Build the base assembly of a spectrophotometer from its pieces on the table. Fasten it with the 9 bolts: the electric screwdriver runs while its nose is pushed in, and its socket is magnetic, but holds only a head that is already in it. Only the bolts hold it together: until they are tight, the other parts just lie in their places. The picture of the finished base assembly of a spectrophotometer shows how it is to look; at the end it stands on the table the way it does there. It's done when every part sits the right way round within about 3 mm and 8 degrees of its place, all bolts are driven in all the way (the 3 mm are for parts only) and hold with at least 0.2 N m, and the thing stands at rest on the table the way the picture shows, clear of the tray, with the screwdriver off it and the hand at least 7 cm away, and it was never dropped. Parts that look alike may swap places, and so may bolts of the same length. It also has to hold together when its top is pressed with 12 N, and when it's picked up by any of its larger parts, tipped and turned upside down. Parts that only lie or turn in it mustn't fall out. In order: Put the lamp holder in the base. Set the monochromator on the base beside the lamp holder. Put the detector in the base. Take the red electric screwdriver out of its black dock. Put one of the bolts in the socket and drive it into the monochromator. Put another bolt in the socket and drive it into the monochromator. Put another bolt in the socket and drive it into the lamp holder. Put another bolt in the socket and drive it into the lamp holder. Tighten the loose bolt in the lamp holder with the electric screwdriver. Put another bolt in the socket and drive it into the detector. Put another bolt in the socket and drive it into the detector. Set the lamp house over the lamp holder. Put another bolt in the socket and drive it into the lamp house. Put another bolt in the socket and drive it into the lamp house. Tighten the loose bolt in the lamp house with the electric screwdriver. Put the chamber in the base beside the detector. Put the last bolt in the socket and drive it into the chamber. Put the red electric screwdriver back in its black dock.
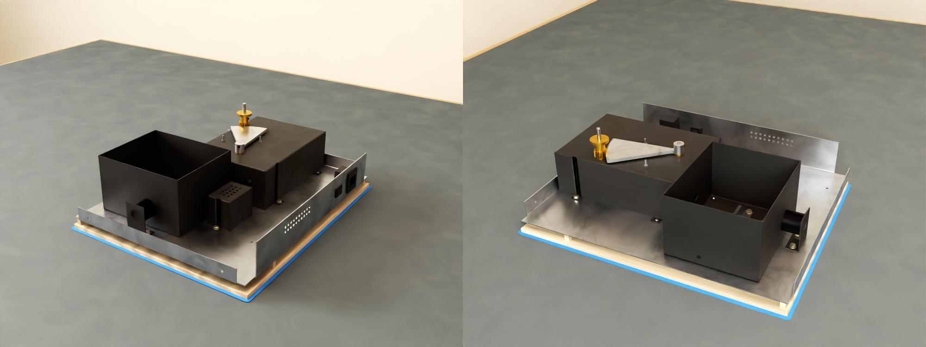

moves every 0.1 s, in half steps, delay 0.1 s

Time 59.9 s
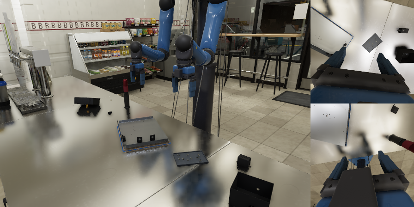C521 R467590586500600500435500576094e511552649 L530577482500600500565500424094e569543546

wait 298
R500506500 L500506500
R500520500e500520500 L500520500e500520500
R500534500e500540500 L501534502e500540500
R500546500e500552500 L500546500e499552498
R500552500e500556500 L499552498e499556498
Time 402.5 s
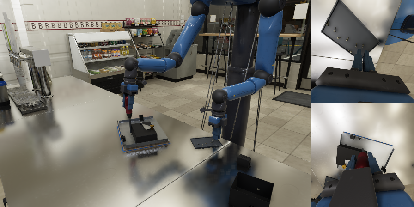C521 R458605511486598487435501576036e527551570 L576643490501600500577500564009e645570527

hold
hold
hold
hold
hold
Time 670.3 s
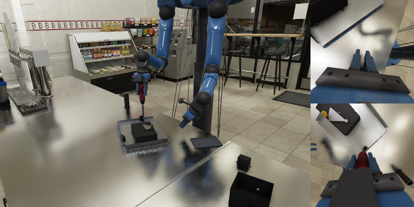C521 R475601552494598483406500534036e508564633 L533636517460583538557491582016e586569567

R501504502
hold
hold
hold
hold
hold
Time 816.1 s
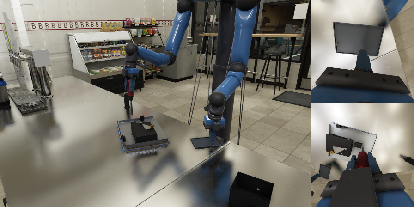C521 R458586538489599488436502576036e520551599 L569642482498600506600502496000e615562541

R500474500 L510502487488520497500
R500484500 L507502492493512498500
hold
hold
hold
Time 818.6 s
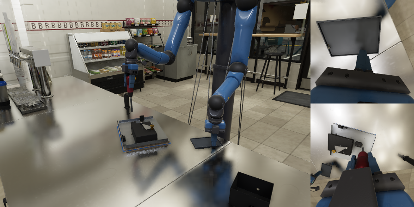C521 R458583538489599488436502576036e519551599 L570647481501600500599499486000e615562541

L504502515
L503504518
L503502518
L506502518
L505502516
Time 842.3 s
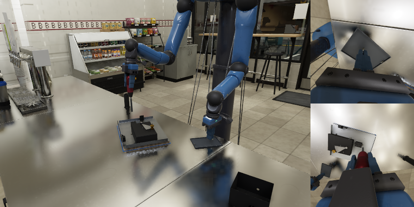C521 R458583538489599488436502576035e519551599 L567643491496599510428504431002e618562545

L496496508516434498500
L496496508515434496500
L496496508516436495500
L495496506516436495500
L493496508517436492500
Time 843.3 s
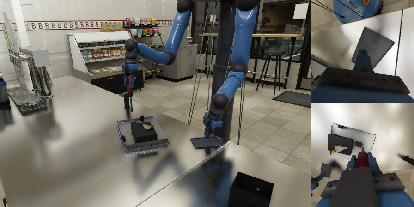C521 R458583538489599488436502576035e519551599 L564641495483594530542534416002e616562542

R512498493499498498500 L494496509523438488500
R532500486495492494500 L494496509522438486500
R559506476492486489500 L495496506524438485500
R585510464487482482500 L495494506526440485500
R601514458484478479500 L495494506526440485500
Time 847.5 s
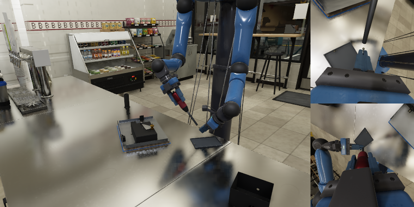C521 R530598508549580467427559534035e536556599 L558636502455573552556478580002e615561538

R510510500
R507506500 L500498500
R504502499
R503500500
L500498500
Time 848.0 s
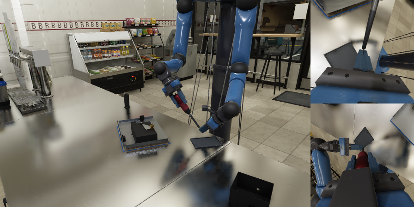C521 R533601508549580467427559534035e537556600 L558636502455573552556478580002e615561538

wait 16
R500500500
hold
R502500499
hold
hold
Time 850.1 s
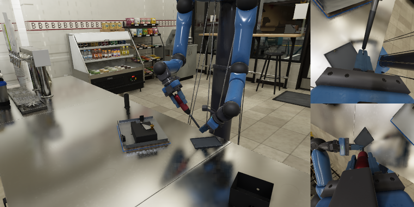C521 R533601508550580467427559534035e537556600 L558636502455573551556478580002e615561538

R503498500
R504500502
R502500503
hold
R498502501
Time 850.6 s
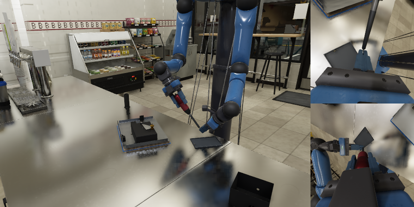C521 R533601508549580467427559534035e537556600 L558636502455573552556478580002e615561538

hold
R500500497502500499500
hold
R504498499
hold
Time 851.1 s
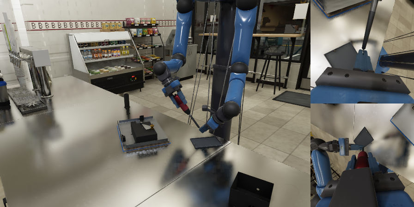C521 R532602508550581468427559535035e536556599 L558636501455573551556478580002e615561538

hold
R503500500494494499500
R504500499482478503500
R506500501473464507500
R506500501469458508500
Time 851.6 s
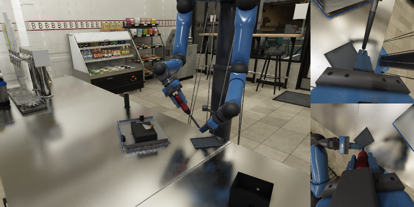C521 R533602508551579467422559521035e536556600 L558636501455573551556478580002e615561538

R506500501469456508500
R506498501469456508500
R506498501469456508500
R506500501469456508500
R506500501467456509500
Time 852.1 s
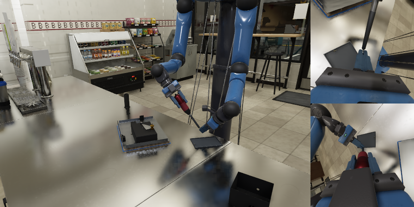C521 R534601508559574467420549466035e535555598 L558637502456573551556478580002e615561538

R504500502467456509500
R504500502469456508500
R504500502469456508500
R504500502476466508500
R503500500497496502500
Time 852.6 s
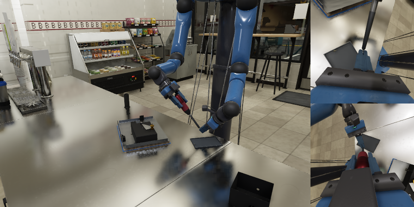C521 R534601508565570471437529428035e533554596 L558637502456573551556478580001e615561538

R502500499515522496500
R500502500518528494500
R501502502514520495500
R503502500502504499500
R503500500494494502500
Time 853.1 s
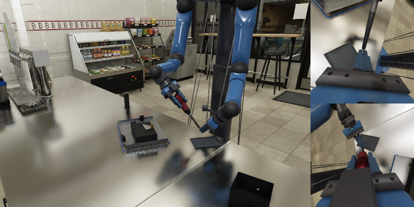C521 R534601508563572469429537441035e533554597 L558636502455573551556478580002e615561538

R503500500496494501500
hold
hold
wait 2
R501500502
R498496501
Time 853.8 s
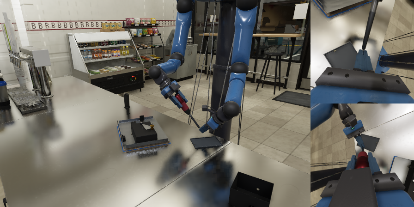C521 R534601508563571470430535437035e533554597 L558636502455573551556478580002e615561538

R498496501506508498500
R498496501514520495500
R498498501520528493500
R497498500524532492500
R499498498518526494500
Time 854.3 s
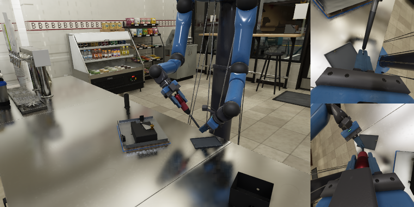C521 R534601508561573468423544454035e534555598 L558636502455573552556478580002e615561538

R502500499508512497500
hold
hold
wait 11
R502496499
R502492499
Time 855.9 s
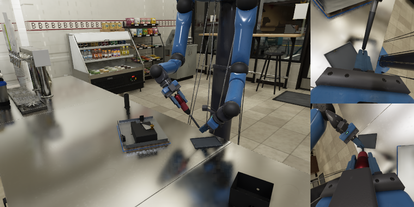C521 R534601508559573467420548464035e534555598 L558636502455573552556478580002e615561538

R500492500
R498494501
R498498501
R502500499
R504502499
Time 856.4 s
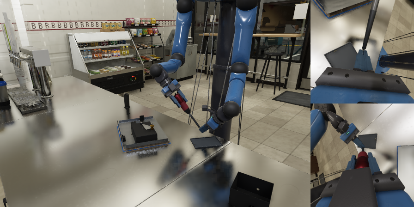C521 R533600508560573467420549464035e534555598 L558636502455573552556478580002e615561538

R503502500
hold
hold
R503500500
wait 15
R498498501
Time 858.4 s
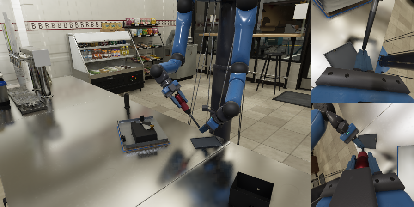C521 R534601507560573467420549464035e534555598 L558637502456573551556478580002e615561538

R498496501
R501498502
R503500500
R502502499
hold
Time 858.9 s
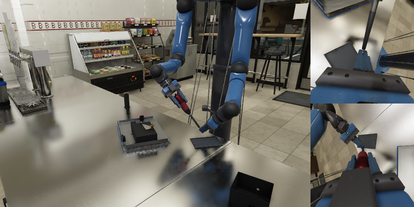C521 R534601507560573467420549464035e534555598 L558636502455573551556478580002e615561538

R503500498
R504498499
R504498502
hold
R502500503
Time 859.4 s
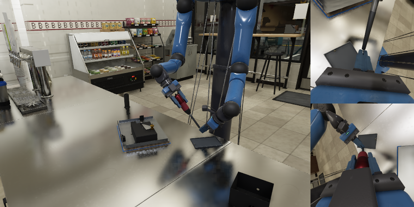C521 R534601507559574467420548464035e535555598 L558636502455573551556478580002e615561538

R501502504
R500502503
R500502500
hold
R503500498
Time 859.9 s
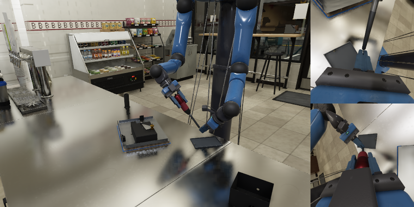C521 R534601508560573467421549464035e534555598 L558637502456573551556478580002e615561538

R503498498
R504498499
hold
R503502500502504499500
R503504500514520495500
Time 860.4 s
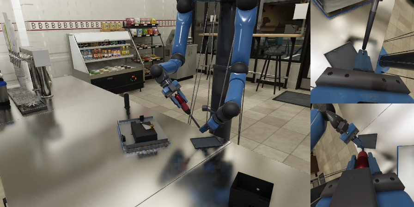C521 R534601507559574467420549465035e535555598 L558637502456573551556478580002e615561538

R502504499526538491500
R500504500530544490500
R501504502530544490500
R501504502530544490500
R500502500532544489500
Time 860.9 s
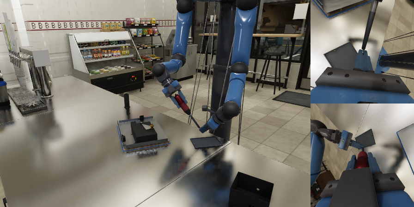C521 R533602508552578466420559512035e536556600 L558637502456573551556478580002e615561538

R500502500532544489500
R501502502532544489500
R501504502532544489500
R501502502530544490500
R501502502530544490500
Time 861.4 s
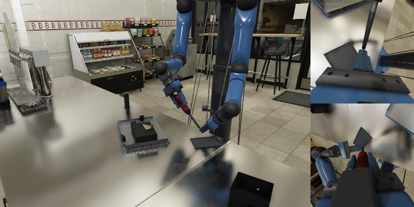C521 R533602508546583470441554559035e537556599 L558637502456573551556478580001e615561538

R501502502526538491500
R503500500503508498500
R504500499484480502500
R504500499480472503500
R504498499484478502500
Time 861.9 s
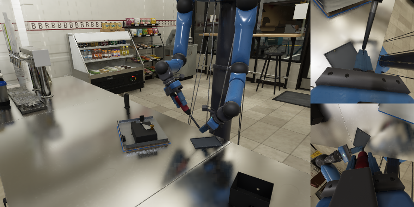C521 R532602508546584470444553564035e537556599 L558637501456573551556478580002e615561538

R504498499496494501500
R504500499503508498500
hold
hold
hold
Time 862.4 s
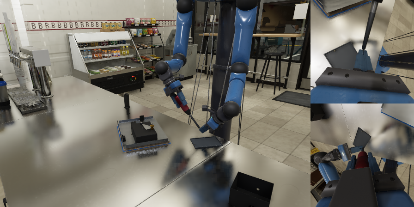C521 R533602508546584470442554561035e537556599 L558637501456573551556478580002e615561538

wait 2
R502498499
R500494500
R500494500497496500500
R502494499487484502500
R502496499478472504500
R502496499476466505500
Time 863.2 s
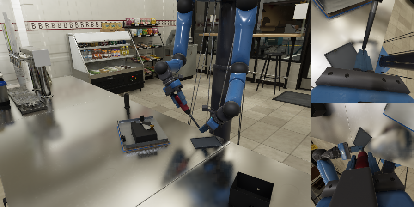C521 R533602508547582468434557549035e537556600 L558636501455573552556478580002e615561538

R502496499481472504500
R504498499488486501500
hold
hold
hold
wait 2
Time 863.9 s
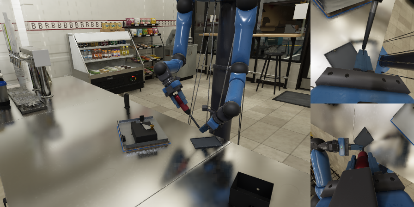C521 R533602508549581467427559534035e537556600 L558636501455573552556478580002e615561538

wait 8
R500496500
R500494500
R498492501
hold
R500500500
R503502500
R504500499
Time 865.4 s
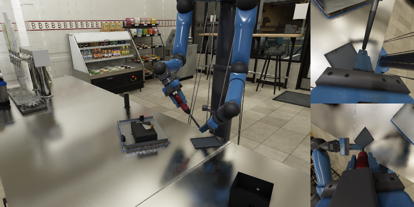C521 R533602508550580467427559534035e537556600 L558636502455573552556478580002e615561538

R504500499
hold
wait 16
R501500502
hold
R500500500
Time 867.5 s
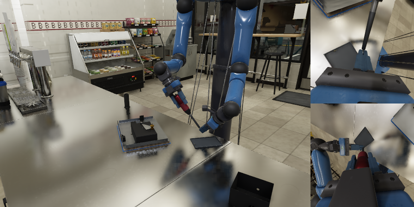C521 R533602508550580467427559534035e537556600 L558636502455573551556478580002e615561538

hold
R502500499
R504498499
hold
R504498502
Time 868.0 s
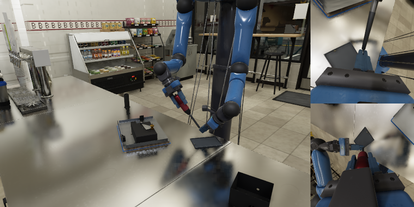C521 R533602507549581467427559534035e537556599 L558636502455573551556478580002e615561538

R504500505
R501502504
R500502503
R500502500
R500500497
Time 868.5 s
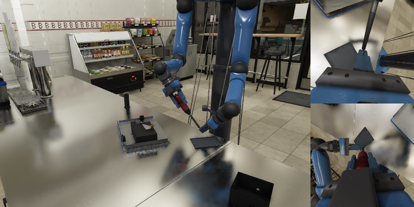C521 R533602508550580467427559534035e537556600 L558636502455573552556478580002e615561538

hold
R503498498500500500500
R504498499
hold
R504502502
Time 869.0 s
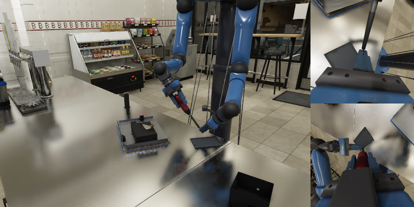C521 R533602507549581468427559534035e537556599 L558636502455573551556478580002e615561538

R504502502488488501500
R504502499476468505500
R506500498472458509500
R507498500469458508500
R506498501469458508500
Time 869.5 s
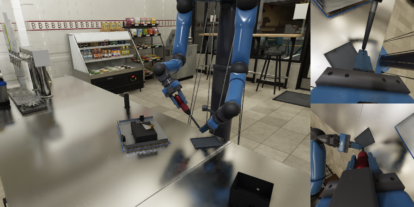C521 R533602507553578467419558506035e536556599 L558637502456573551556478580002e615561538

R506500501469456508500
R507500500466456508500
R506498501466456508500
R506498501467456509500
R506500501467456509500
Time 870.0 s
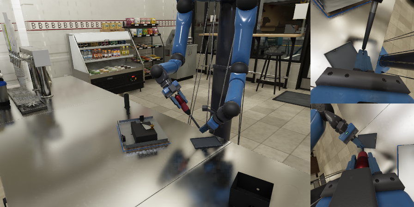C521 R534601508560573468421547461035e534555598 L558637501456573551556478580002e615561538

R506500501469456508500
R506498501469458508500
R504500502485482504500
R500500500508514497500
R500500500518528494500
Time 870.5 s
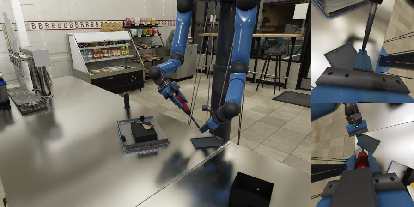C521 R535601508565571471436529429035e533554596 L558636501455573551556478580001e615561538

R502500499518526494500
R502500499508512497500
R503500500496496501500
R503500500493492500500
hold
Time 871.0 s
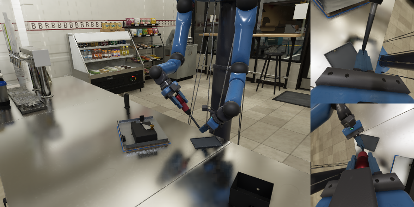C521 R535601508563572470429536439035e534554597 L558636502455573551556478580002e615561538

hold
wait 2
R501498502
R500496500
R498496501502504499500
R497496500509514496500
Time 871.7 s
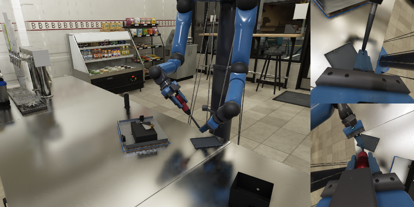C521 R534601508563571470430536438035e533554597 L558636502455573552556478580002e615561538

R497498500518526494500
R499498498522532493500
R500498500520530493500
R500498500512518496500
hold
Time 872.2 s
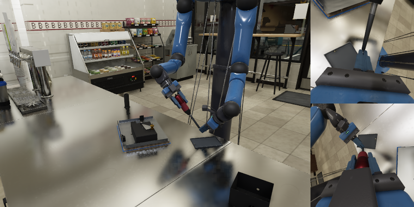C521 R534601508559574467420548464035e535555598 L558636502455573552556478580001e615561538

R500498500
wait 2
R501498502
hold
L501500502500500500515
hold
R500498500
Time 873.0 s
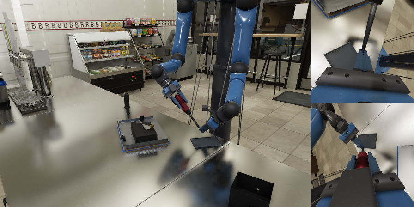C521 R534602508559574467420548464035e535555598 L558636502455573552556478580001e615561538

L500500500
hold
hold
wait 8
R498496501
R497492502
